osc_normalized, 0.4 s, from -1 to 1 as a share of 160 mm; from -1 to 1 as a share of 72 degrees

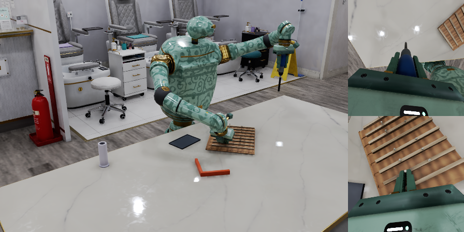R 536 -143 30, -28 59 -75, 91 41 -1, 6. L 466 359 333, 0 0 -100, -33 -94 0, 34. Base. Camera 1645 -1312 816, -74 56 -38, 60 80 0

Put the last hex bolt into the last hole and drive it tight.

[0.001, 0.002, 0.004, 0.002, 0.006, 0.000, 0.62, 0.000, 0.000, 0.000, 0.000, 0.000, 0.000, 1.00, 0.000, 0.000, 0.000]
